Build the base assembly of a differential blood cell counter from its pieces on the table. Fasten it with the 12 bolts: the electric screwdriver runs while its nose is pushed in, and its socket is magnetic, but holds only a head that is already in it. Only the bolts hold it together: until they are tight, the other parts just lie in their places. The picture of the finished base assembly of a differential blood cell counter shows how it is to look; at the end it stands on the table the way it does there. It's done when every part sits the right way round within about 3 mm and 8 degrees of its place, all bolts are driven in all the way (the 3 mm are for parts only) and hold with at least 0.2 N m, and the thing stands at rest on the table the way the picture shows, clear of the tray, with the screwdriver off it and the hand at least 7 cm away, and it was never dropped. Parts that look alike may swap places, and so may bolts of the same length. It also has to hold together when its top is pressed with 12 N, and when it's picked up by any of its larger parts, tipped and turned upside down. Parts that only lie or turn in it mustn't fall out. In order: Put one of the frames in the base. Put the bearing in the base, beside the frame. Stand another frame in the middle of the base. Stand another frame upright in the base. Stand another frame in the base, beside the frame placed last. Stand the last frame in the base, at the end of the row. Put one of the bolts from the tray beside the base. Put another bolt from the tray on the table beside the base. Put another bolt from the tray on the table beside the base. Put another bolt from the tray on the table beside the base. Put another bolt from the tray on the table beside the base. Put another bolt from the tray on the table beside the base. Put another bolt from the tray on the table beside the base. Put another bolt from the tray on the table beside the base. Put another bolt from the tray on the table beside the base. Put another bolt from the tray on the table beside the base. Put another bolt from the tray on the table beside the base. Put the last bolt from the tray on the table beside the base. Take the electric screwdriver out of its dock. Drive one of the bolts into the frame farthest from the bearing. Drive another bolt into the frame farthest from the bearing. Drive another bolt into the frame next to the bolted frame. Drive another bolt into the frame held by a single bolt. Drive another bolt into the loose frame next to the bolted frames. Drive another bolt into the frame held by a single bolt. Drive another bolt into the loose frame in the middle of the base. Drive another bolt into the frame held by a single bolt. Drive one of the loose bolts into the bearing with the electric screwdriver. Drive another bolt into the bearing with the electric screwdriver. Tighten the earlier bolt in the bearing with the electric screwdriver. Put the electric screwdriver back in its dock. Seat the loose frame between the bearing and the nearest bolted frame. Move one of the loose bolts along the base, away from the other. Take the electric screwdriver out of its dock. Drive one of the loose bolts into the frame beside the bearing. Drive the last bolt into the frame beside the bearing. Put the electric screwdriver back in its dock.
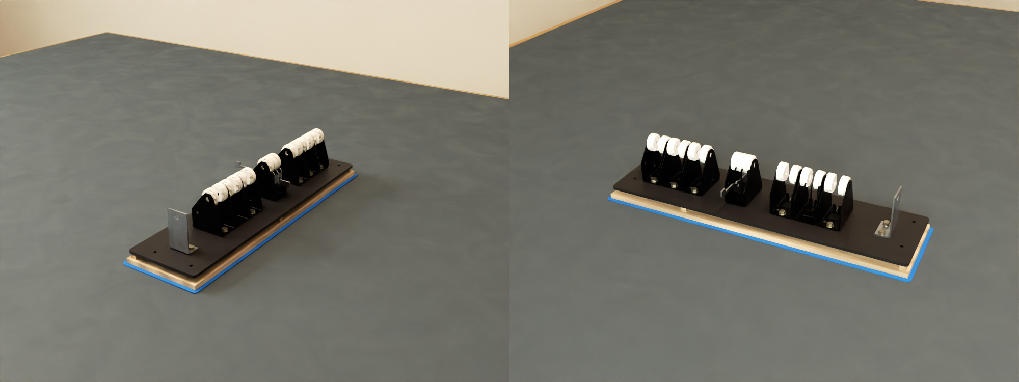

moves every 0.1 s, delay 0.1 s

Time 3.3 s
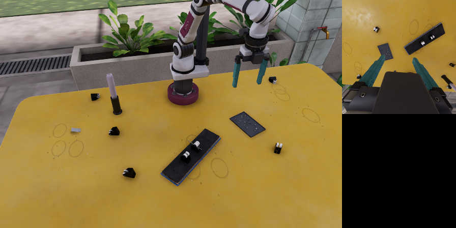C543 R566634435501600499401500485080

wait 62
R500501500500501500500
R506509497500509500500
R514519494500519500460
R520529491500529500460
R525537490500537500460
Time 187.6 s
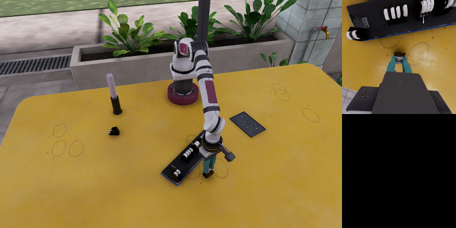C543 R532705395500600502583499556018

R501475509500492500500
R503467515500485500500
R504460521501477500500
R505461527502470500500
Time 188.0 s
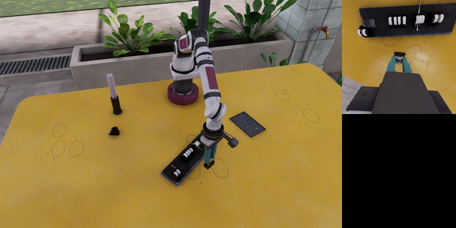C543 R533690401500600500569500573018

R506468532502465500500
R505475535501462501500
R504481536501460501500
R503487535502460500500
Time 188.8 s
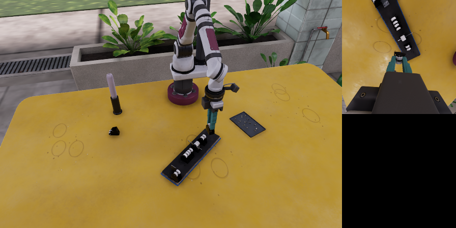C543 R536677427500600500468500595018

R499529530501465500500
R499539524501472500500
R499544517501482500500
R500541510501491500500
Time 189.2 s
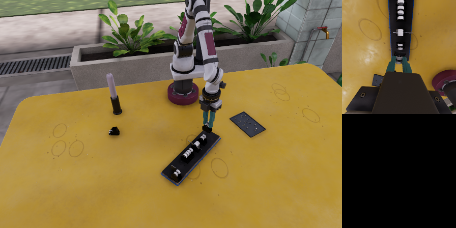C543 R535691439499600500429499570018

R501531504500497500500
R501519501
R500508500
hold
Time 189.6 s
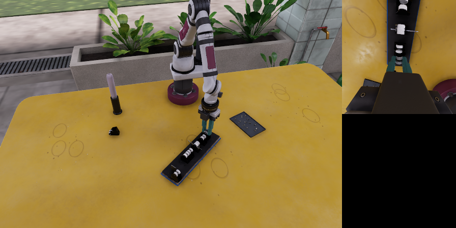C543 R535703441499600501425499566018

R500499500
hold
hold
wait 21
R499502499
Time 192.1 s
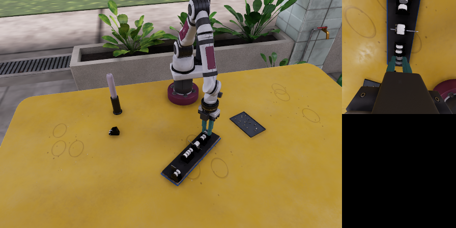C543 R535703441499600501425499566018

R499504497
R499504497
R499503498
R499502499
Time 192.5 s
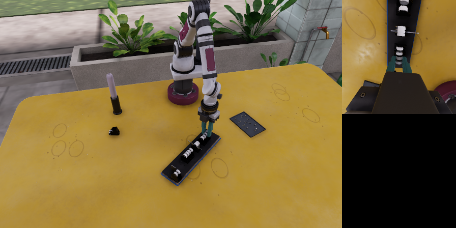C543 R535704440499600501425499566018

hold
R500502500
R500501500
hold
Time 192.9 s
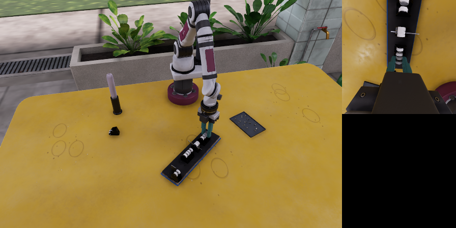C543 R535705439499600501425499566018

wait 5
R500501500
R500502500500500500514
R500501501500500500511
hold
R500501500
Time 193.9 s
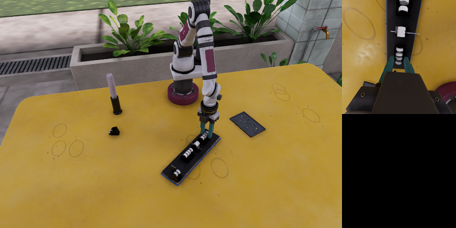C543 R535705439499600501425499566029

R500499499
R500494499
R499489500
R499487500
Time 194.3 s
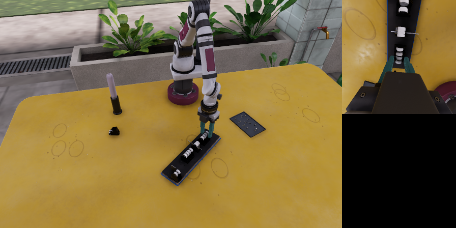C543 R535703439499600501425499566029

R500488500
R500493500
R500498500
hold
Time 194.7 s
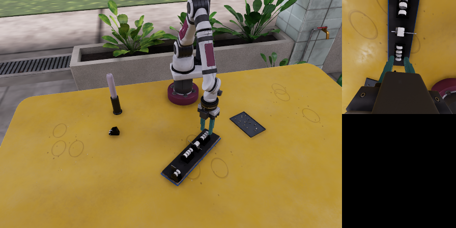C543 R535699439499600501425499566029

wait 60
R495498498501506500500
R487496494502516499509
R478493490504526499500
R470491487505535499500
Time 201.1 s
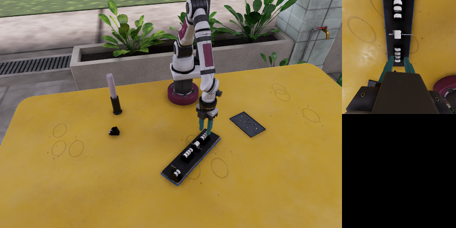C543 R532698438500600502433498574029

R466491487506539499500
R465493489507540499500
R465496491507540500500
R463498492507541501500
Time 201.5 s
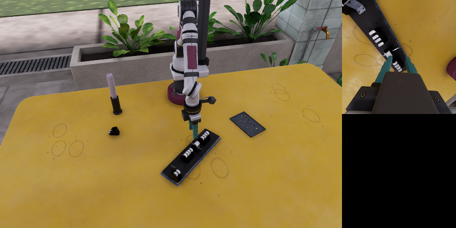C543 R518695433506599510483491598038

R462497494508541501500
R462497496509540501500
R461498498509540501500
R460498499509540501500
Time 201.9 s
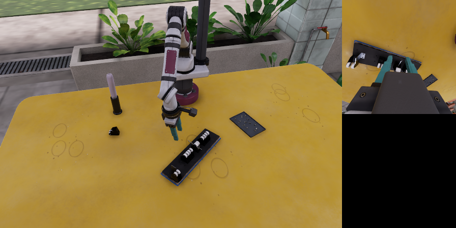C543 R500693430516597517549477584038

R460499500510540501500
R460499501510540501500
R459499503511539501500
R458500505512539501500
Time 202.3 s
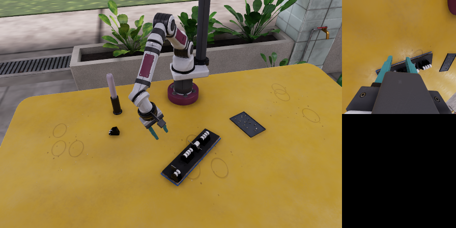C543 R485692430526595519584468544038

R459501508513539501500
R460502511513539501500
R461502512513539501500
R461502513514538500500
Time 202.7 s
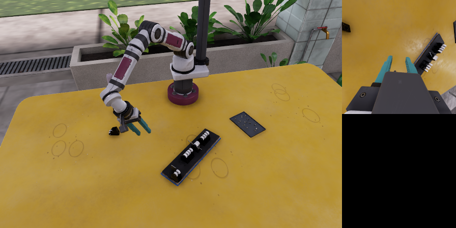C543 R467692434538591518592465482038

R462501515515538499500
R463502518516538499500
R463503521516537498500
R463505523516537497500
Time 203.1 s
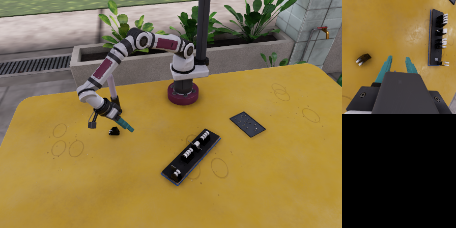C543 R450692440549586513564475428038

R463509524517536497500
R464514524517535497500
R474520518513526497500
R488525509507513499500
